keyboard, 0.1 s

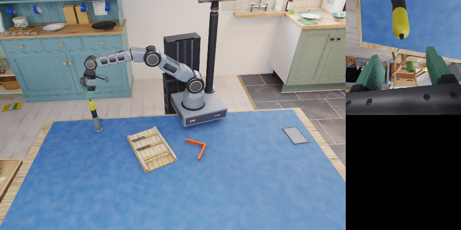R -522 796 1260, -28 94 -18, 56 1 -83, 70. Base. Camera 1085, -2 61 79, 100 3 0

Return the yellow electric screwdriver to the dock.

esc
